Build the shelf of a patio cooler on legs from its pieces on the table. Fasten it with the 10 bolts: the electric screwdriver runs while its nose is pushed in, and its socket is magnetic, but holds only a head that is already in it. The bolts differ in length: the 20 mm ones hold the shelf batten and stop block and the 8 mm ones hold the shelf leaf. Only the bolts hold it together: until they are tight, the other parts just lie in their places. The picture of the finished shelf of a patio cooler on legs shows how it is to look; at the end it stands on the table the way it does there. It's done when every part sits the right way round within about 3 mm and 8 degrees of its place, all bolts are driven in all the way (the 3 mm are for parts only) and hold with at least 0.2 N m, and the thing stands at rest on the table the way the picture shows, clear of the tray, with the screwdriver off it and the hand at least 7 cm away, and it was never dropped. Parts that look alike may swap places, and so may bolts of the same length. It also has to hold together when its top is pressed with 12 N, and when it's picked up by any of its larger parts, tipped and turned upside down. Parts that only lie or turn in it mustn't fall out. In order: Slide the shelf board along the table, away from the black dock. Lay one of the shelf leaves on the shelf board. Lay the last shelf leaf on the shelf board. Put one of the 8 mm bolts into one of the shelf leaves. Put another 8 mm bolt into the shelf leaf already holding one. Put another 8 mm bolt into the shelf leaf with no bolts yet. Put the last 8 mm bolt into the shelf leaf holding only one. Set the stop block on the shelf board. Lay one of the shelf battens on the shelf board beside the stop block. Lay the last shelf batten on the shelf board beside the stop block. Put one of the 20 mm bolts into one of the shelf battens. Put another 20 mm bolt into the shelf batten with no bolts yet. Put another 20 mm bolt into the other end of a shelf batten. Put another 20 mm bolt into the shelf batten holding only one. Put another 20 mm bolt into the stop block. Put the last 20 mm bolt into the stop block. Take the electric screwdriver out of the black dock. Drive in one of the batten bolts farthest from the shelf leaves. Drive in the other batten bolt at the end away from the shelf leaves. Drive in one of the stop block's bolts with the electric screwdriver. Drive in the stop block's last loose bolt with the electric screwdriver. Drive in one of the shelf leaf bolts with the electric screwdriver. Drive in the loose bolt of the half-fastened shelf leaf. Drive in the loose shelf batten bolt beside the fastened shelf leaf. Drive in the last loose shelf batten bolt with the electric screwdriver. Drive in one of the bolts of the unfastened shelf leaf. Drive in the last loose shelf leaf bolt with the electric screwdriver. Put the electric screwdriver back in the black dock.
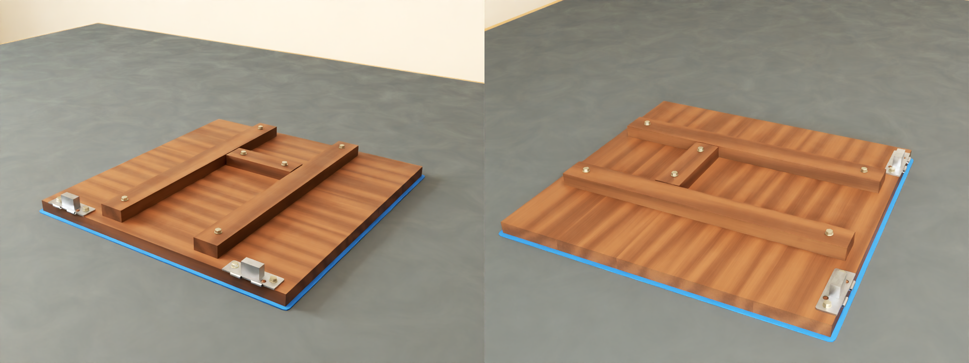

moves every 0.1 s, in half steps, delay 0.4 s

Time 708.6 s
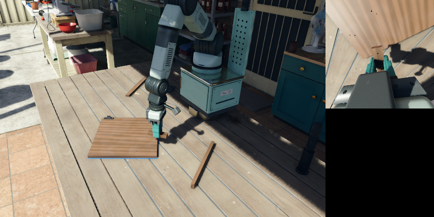C530 R485667483500600500524500597025e507535509

R422534518500488500500
R450542513500494500500
R480538504
R492528502
R500516498
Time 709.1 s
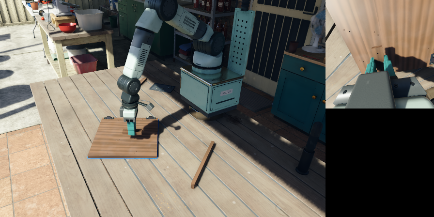C530 R458671490500600500502500600025e490544518

R502512500
R502506500
hold
hold
R500500500500498500500
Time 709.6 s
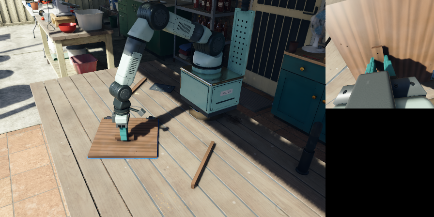C530 R453678491500600500501500600025e487550517

hold
hold
hold
hold
hold
hold
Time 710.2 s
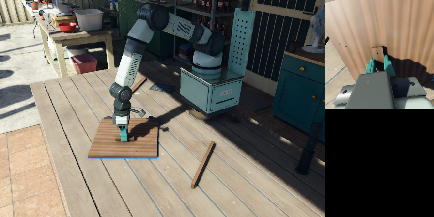C530 R454679491500600500500500600025e487550517

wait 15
R502502500
R502506500
R502508500
R500506500
R500506500
hold
hold
hold
hold
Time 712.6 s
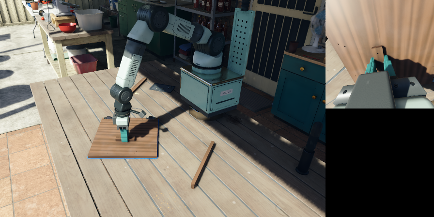C530 R454680491500600500500500600025e487551517

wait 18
R500504500500500500514
R500504500500500500509
hold
hold
hold
hold
hold
hold
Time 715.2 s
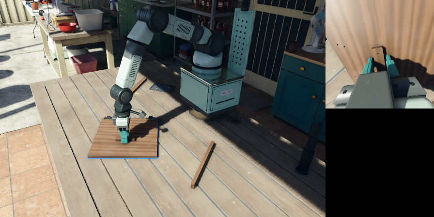C530 R454681491500600500500500600034e486552517

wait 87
R500496500
R500482500
R504466498500500500506
R516452488502496500500e518462508
R531444475502492498500
R553452459506484498500
R573462444508476496500
R584478434512466492500
